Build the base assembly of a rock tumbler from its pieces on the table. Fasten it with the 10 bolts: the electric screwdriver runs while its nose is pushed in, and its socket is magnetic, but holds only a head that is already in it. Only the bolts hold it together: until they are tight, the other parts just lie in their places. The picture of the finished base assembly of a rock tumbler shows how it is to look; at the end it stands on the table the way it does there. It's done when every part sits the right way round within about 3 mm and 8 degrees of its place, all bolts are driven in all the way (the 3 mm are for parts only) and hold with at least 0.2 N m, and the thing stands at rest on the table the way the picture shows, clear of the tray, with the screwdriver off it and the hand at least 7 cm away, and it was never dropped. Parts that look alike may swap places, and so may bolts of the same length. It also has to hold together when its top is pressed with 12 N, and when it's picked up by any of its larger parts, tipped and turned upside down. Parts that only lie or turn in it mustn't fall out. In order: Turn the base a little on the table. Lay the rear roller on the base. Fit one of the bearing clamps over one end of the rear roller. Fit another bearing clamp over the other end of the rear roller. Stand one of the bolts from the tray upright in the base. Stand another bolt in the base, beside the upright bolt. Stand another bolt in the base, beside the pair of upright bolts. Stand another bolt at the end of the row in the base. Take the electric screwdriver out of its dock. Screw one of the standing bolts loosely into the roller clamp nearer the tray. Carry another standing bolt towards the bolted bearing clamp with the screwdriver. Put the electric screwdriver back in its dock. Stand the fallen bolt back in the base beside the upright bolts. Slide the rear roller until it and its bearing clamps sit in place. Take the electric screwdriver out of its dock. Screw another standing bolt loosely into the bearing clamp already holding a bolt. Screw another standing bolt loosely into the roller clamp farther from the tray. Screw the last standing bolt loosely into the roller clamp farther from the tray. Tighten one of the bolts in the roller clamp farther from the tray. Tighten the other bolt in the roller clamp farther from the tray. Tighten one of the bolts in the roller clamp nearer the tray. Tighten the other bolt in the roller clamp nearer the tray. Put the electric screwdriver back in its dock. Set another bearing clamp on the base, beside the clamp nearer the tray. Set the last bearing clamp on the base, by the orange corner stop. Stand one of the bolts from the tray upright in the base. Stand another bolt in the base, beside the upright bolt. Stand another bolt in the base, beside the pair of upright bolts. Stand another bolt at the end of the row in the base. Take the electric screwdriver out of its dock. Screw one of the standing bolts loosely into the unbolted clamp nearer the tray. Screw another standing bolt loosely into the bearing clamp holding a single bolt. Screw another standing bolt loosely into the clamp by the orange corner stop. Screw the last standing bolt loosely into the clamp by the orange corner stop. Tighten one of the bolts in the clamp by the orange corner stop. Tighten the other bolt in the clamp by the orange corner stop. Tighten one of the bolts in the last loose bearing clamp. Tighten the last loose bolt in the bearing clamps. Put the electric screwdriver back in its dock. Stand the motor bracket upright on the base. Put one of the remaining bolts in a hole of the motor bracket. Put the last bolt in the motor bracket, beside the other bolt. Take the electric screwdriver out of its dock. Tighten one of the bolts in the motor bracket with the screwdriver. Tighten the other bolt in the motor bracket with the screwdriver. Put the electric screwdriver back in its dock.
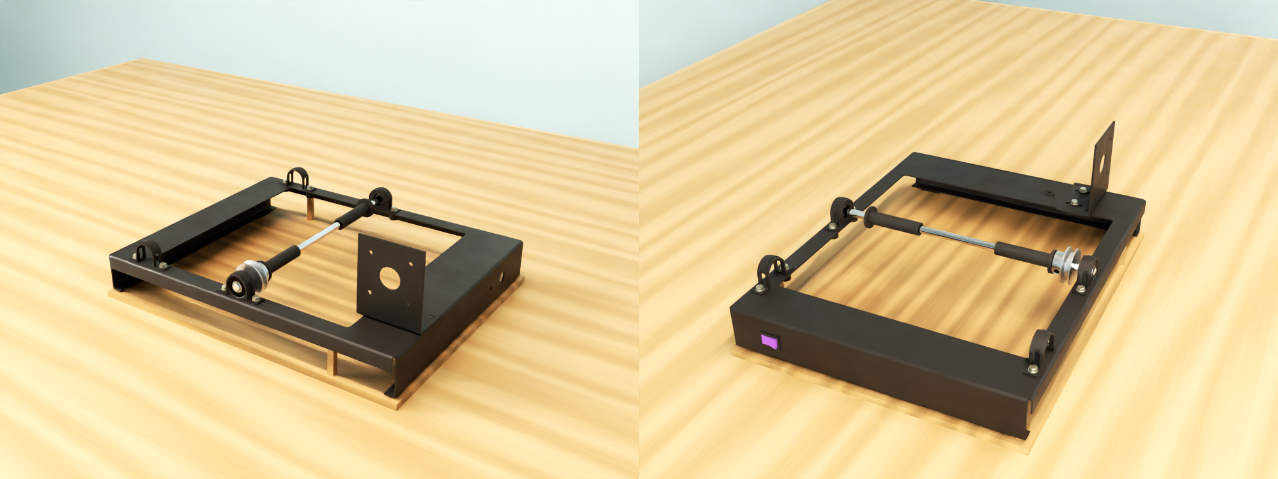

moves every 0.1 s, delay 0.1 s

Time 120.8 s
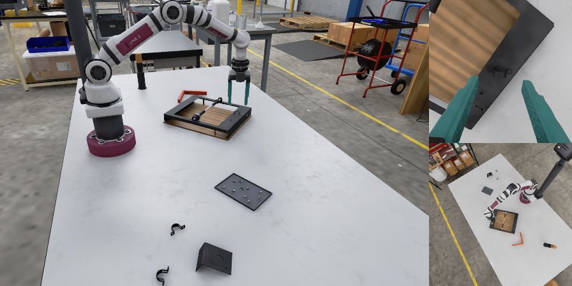C532 R524621524500600500600500503056

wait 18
R500501500500500500476
R500507500500501499500
R500515500
R499518500500502500500
R499517500
R500513500
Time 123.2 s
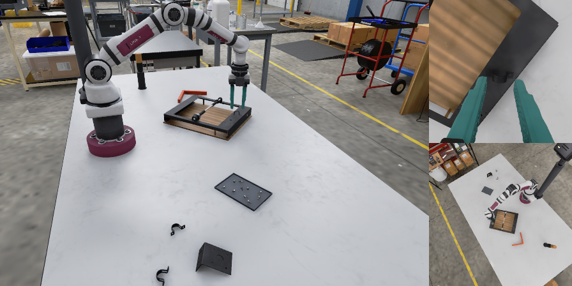C532 R524626524500600500600500502032

R500511500
R500509500
R500507500
R500504500
hold
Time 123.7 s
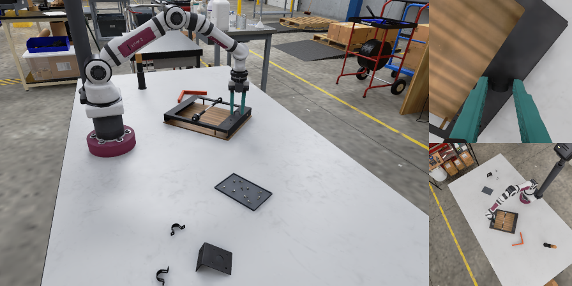C532 R524632523500600500600500501032

hold
hold
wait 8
R500500500501500500494
hold
R500500500500500500500
